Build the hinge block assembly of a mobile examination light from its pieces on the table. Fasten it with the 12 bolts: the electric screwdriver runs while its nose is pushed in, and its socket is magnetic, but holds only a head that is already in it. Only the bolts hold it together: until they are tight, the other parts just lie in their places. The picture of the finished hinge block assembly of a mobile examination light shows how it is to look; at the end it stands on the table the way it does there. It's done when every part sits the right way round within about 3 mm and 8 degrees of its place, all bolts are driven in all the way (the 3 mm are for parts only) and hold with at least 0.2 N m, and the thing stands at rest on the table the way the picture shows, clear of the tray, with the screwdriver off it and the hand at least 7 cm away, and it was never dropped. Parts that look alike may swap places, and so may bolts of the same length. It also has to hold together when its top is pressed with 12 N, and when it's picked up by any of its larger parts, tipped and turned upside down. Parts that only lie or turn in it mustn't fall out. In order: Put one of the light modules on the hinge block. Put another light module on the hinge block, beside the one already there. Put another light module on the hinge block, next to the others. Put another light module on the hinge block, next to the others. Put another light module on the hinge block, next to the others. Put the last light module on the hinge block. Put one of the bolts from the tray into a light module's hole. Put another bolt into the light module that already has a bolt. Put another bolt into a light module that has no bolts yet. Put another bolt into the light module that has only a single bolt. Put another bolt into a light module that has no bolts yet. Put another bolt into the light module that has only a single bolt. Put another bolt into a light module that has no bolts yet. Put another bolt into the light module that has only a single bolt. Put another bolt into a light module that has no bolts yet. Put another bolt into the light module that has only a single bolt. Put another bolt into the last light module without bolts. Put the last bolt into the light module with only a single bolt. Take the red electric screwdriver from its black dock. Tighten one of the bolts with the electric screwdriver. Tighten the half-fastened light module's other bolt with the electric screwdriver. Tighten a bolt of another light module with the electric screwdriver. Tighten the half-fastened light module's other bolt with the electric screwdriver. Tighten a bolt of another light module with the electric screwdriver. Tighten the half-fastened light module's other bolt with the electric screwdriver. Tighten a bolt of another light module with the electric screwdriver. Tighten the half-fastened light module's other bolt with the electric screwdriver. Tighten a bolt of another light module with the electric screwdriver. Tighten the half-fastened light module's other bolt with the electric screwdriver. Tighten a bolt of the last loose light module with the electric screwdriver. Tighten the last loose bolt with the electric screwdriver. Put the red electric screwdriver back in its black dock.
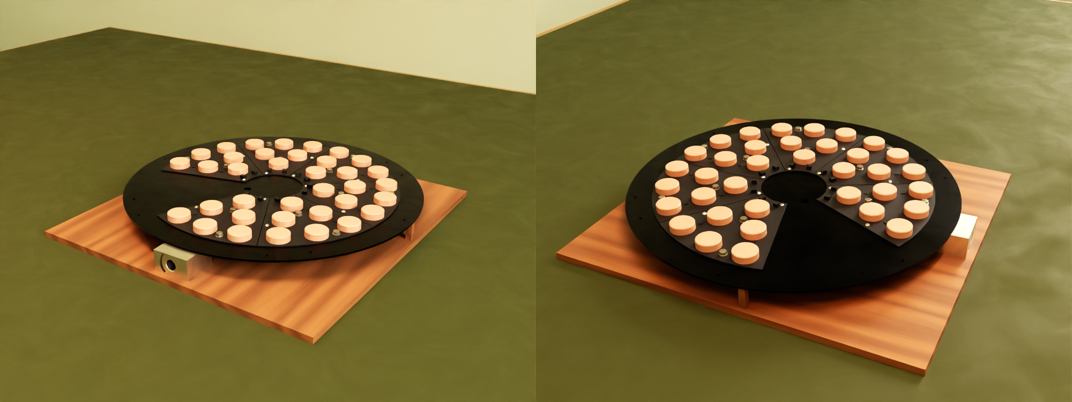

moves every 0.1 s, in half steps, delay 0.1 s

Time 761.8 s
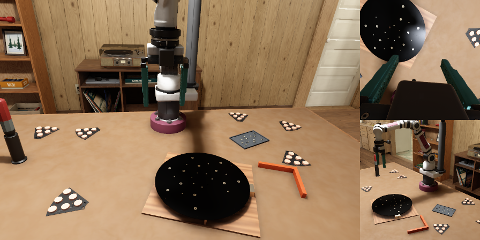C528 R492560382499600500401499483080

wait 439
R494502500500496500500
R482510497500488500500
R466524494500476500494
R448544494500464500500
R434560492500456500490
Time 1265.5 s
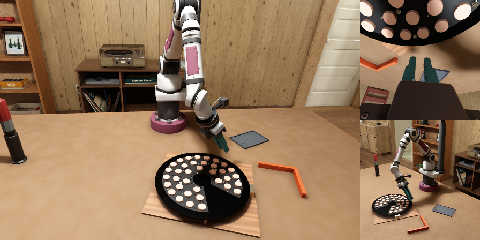C528 R546614418545585528440505580014

R528506548487448510500
R527506546485450509500
R526504541484450508500
R525504539484450507500
R523506538484450507500
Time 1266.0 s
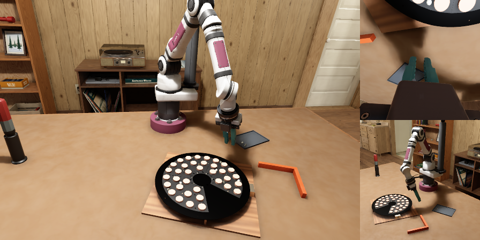C528 R553615430521593531409506542014

R523506538485450505500
R524508536483450504500
R527508535484450502500
R529508534484450502500
R530508532483450499500
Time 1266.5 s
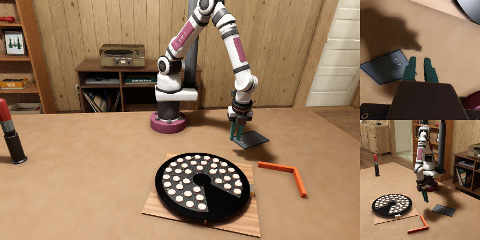C528 R559618440504598521400505495014

R532508533484450498500
R536508534484450498500
R536510534484452498500
R534510533486456497500
R527516529489464495500
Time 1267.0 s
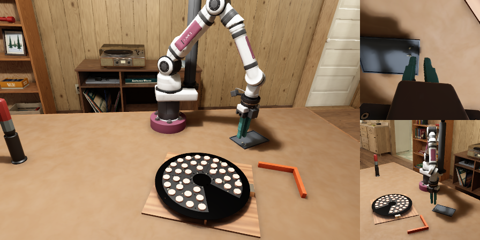C528 R568620448498600505414501450014

R519524521491472496500
R511530511496484498500
R506530502
R502520501501500498500
hold
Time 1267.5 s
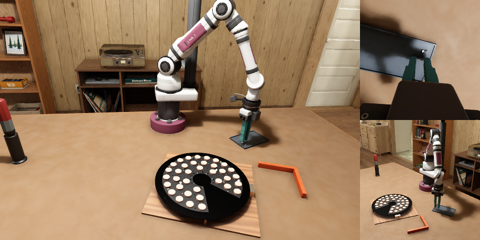C528 R572627452499600500424499435014

hold
hold
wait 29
R500504500500502500500
R499508502500504500500
R499510502
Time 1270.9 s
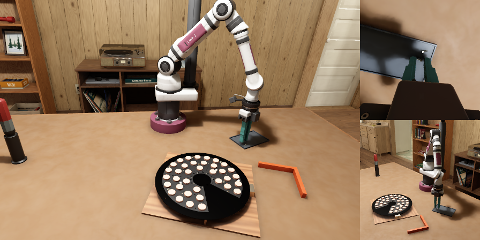C528 R572628452500600500423500436014

R499510502
R499510502
R499510502
R500508500
hold
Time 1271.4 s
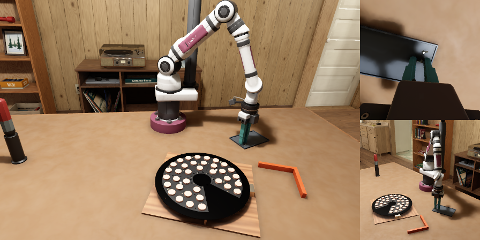C528 R572630452500600500423500437014

R500502500
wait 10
R500502500500500500486
hold
hold
hold
hold
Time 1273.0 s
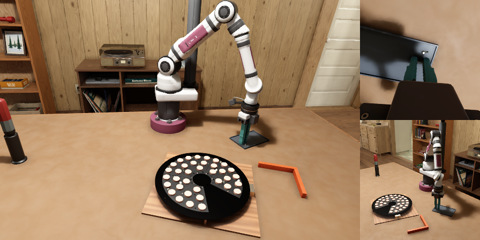C528 R572630452500600500423500437010

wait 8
R498502504
R498500510
hold
R500500504500502500515
R500500500500500500504
hold
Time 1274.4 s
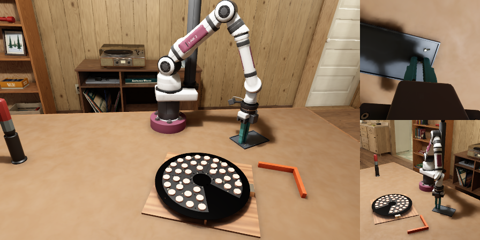C528 R572630454500600500422500437010

hold
hold
hold
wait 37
R500496500
R500482500500496500500
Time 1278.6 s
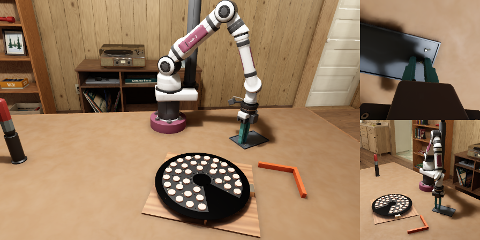C528 R572630454500600500423500437014

R498472499498488499503
R498480499499474497503
R499492497499460497496
R500498496498452499500
R500500496497450497500
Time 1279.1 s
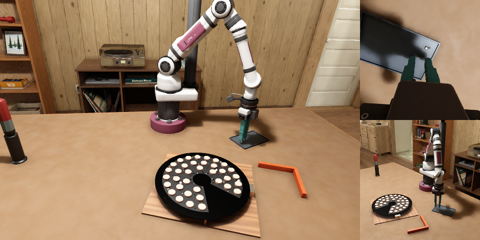C528 R571626453501600499436500423013

R499500497497448497500
R499500497497448497500
R499500497499448497500
R496500498500448496500
R498500499500448496503
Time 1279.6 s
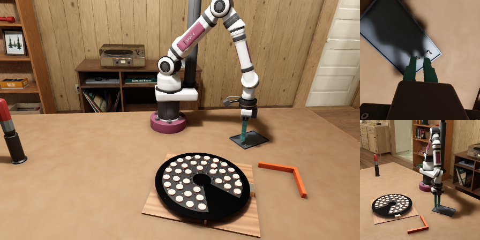C528 R572626452505600498479499402012

R499498497500448496500
R498498499500448496500
R498500499500448496495
R496500498501448498500
R496500498501448498500
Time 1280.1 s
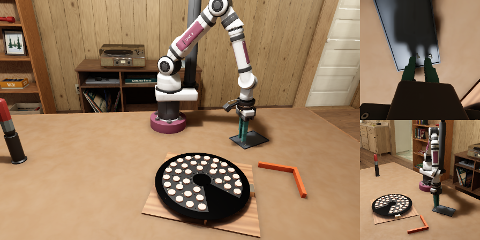C528 R572626451509600502528499404015

R496500498502454496505
R498500499502462496500
R498506499501472498500
R500510500500484500500
R500506500500494500500
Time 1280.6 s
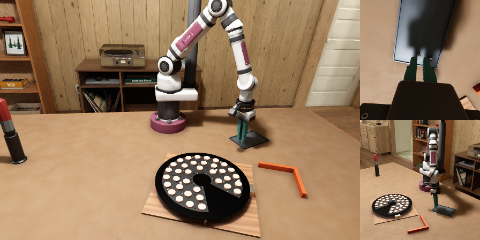C528 R571626451510599507562499422010

hold
hold
hold
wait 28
R501504503
R501510503
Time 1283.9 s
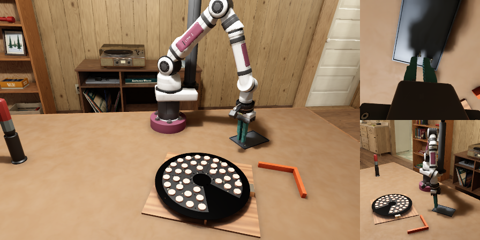C528 R571627451510599507564499423010

R499512502
R500512500
R500510500
R500508500
hold
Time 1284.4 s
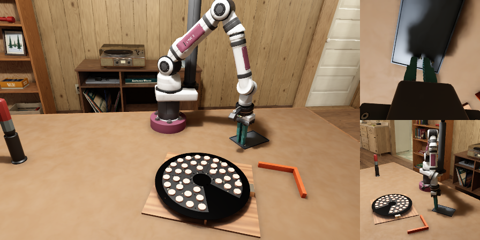C528 R571630451509599507564499423010

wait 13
R500502500500500500490
hold
hold
hold
hold
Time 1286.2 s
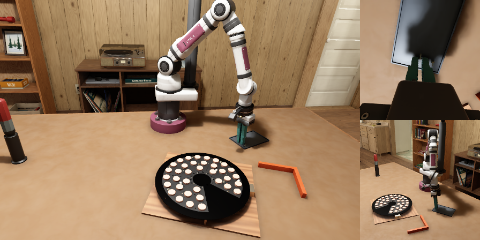C528 R571630451509599507564499423006

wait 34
R500500500
R498484499
R496464494499500502500
R481458477500498511500
R464462455498498521500
R446468432494500530500
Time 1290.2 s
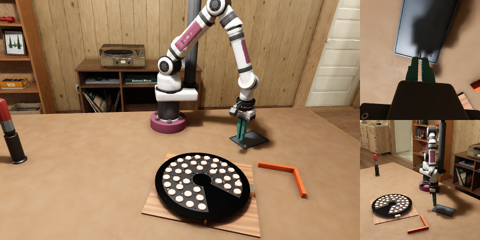C528 R569623448505600507565502424006

R435474417489500537500
R432480407485502537500
R432482403481502535500
R432484403478504537500
R432488403475506535500
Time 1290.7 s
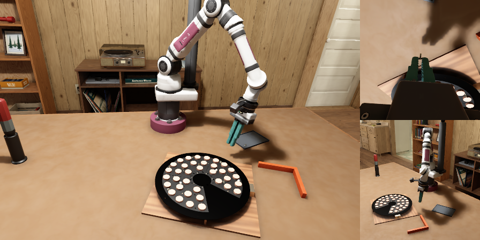C528 R551617425476597497561513422006

R433490401474506532500
R433492401472504532500
R435496402470506531500
R439496401466506529500
R440494399464506529500
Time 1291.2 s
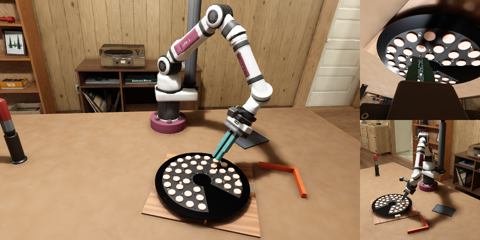C528 R533614398449583478552510415006

R441494398463504526500
R441496402461504525500
R445498412462504523500
R457504430468504519500
R469512448477502514500
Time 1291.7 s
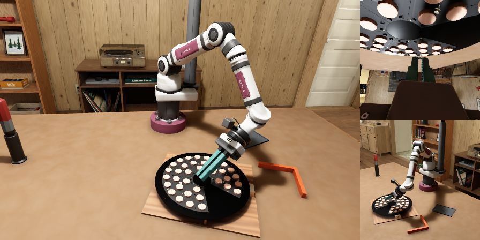C528 R518613373431560459547493412006

R482522471486500507500
R494528489
R498520499
hold
hold
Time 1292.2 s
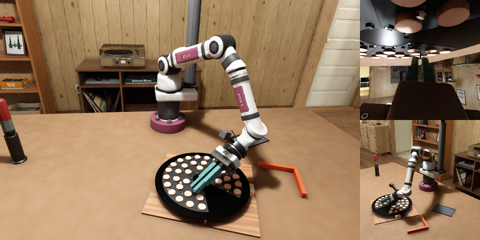C528 R515618368428553455547488412006

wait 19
R500502500
R498506499
R498506499
R498506499
R500506500
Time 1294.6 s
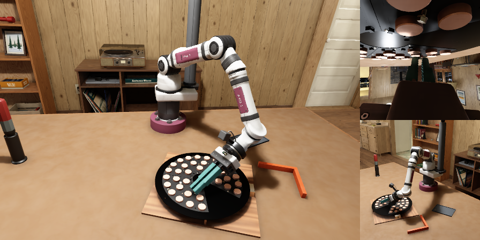C528 R514619368428553455547488412006

R500506500
R500504500
R502504501
hold
hold
